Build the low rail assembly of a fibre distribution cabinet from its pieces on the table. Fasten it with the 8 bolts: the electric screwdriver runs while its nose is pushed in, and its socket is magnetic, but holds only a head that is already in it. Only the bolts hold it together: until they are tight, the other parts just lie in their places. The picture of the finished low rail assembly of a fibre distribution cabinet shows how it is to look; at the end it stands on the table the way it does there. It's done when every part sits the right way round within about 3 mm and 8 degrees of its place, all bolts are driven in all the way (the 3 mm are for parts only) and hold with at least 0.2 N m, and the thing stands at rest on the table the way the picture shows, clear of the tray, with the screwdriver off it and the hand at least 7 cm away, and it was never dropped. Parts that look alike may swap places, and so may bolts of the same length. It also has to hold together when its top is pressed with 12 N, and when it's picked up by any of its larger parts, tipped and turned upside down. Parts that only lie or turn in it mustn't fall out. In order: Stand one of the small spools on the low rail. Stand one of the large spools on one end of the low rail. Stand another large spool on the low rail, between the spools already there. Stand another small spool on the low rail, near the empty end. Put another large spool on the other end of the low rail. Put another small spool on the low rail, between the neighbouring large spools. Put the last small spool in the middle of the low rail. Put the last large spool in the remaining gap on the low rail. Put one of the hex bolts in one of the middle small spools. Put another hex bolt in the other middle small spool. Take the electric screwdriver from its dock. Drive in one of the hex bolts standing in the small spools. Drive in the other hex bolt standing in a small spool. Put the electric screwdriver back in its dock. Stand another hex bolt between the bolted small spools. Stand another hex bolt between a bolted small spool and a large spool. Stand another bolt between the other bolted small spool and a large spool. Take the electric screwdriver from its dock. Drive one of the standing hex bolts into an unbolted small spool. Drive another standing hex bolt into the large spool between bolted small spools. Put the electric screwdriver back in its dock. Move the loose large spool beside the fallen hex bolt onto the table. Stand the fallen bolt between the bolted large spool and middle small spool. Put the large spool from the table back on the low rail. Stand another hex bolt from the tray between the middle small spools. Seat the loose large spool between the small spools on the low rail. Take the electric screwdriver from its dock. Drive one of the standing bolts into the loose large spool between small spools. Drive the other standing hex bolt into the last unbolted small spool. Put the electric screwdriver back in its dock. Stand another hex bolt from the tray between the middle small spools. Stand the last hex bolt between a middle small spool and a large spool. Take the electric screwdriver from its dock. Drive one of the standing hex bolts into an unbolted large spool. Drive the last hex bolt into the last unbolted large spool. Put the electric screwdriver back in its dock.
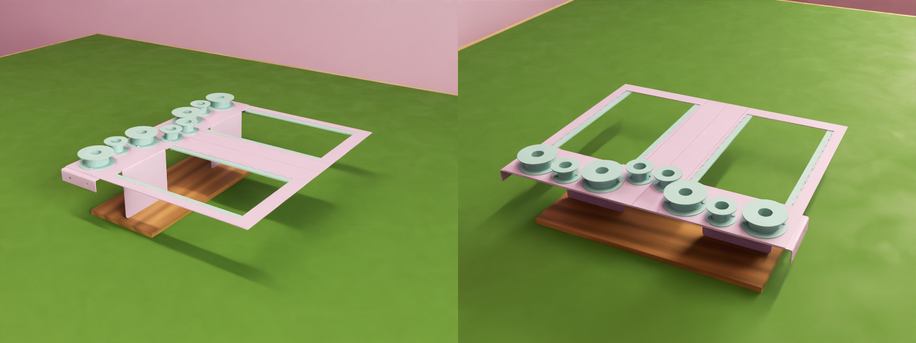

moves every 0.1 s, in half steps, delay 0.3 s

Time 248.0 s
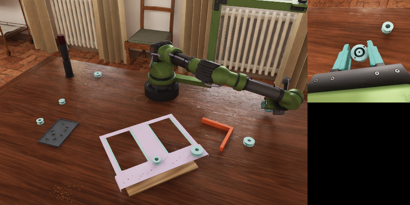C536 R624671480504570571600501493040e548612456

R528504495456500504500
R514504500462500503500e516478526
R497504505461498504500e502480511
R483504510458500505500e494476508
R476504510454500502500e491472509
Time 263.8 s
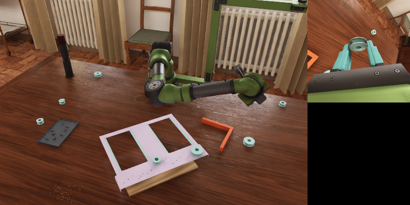C536 R594643455541566563569432526040e501630445

R414504431462480474500
R418504433461478475500e441490522
R420504432460478480500
R418504433461478483500
R415504433460476484500e457484524
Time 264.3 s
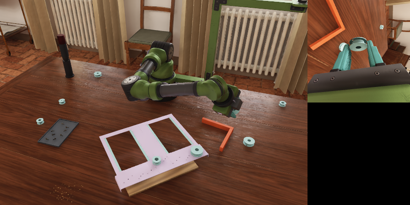C536 R570644436551572547540431561040e479627450

R415506433459474486500
R415510433459474489500
R413512432460474491500e473486518
R415516433460474494500
R417524437461474497500
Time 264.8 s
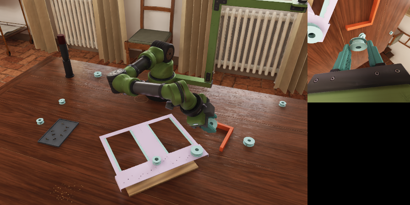C536 R549645419555577532516453587040e466623456

R425532443463476496500
R442540457471480499500e490514508
R463538472479484502500
R483530486487490501500
R495520497493496500500
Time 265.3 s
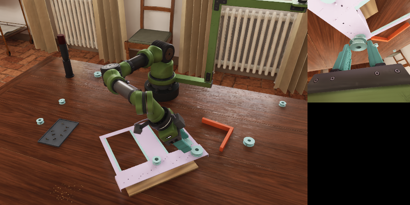C536 R523651399555582514488491599040e461620461

R500510500
hold
hold
hold
hold
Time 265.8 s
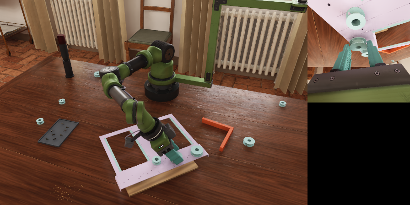C536 R518658396553584509480503598040e459624462

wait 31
R502502501500498500500
R502506501
R502508501500498500500
R502508501
R502506501
R500504500
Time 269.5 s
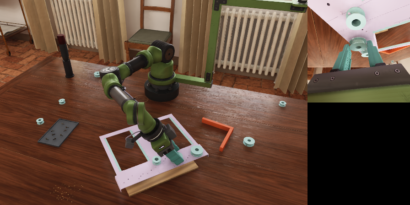C536 R518659396553584509479502598040e459624461

hold
hold
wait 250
R500500500502500501505
hold
hold
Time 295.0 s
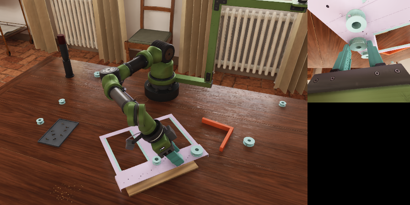C536 R519660396553584509479502598040e459624461

hold
R500494500
R500478500
R494464501500504503500
R476460503503510509500e495472507
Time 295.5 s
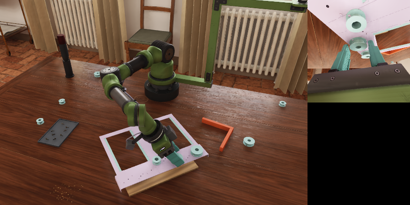C536 R519660396553584510479502598045e460624461

R453460508507516515500
R430462517510522517500
R411466523512526521507
R400474528514526522500e475456536
R398482531516528523500
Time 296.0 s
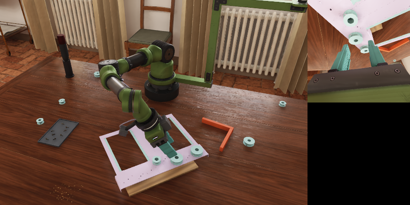C536 R511650397547588508488497599045e458617463

R397490533516528523500
R397496536516528523500e479468537
R399500540516528523500
R401500543517528521500
R402498546517528521500e488474535
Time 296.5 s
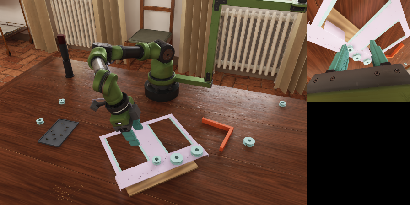C536 R483645406530595511517484597052e451605473

R405496549517528521500
R407498552518528520500
R408498558518528520500e493476531
R410498562518528520500
R414500564518528520500
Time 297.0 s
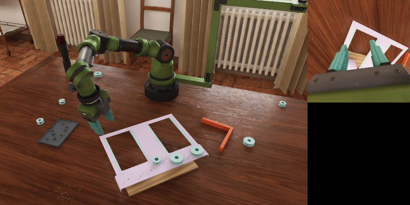C536 R456644418514597520546476585052e447597483

R417498567521528519500e496482527
R419500570521528519500
R423502576519528518500
R425502579520528517500
R431500581522528518500
